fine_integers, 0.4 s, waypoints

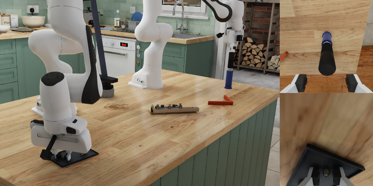R 430 -667 777, -6 16 -99, -93 -38 0, 20. L 430 666 1015, 0 0 -100, 5 100 0, 62. Camera 1260 -1361 1295, -58 77 -27, 79 61 3
42953,-66716,77743,-25196,16940,2156,1986,42994,66600,101489,-824,-31374,72,6180

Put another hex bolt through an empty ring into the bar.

42926,-66727,78172,-25206,16937,2143,0,42986,66599,101505,-825,-31374,73,6180
